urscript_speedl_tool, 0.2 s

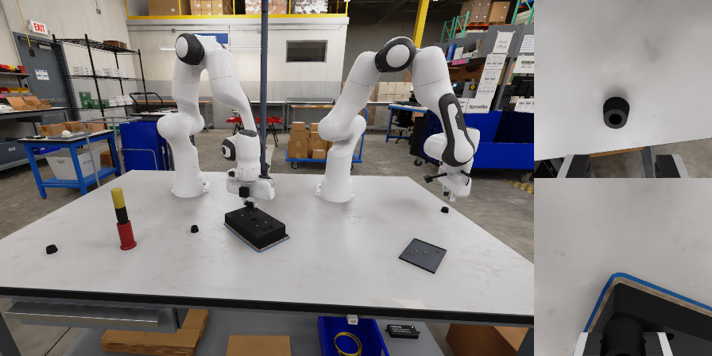R -65 427 888, 1 100 -1, 89 -2 -45, 25. L 766 414 943, 0 100 0, 24 0 97, 44. Camera 487, 0 34 94, 100 -1 0

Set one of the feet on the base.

speedl(in_tool([0.000, 0.000, 0.000, 0.00, 0.00, 0.00]), a=5) # right
rq_move(120) # right
speedl(in_tool([0.000, 0.000, 0.000, 0.00, 0.00, 0.00]), a=5) # left
rq_move(116) # left
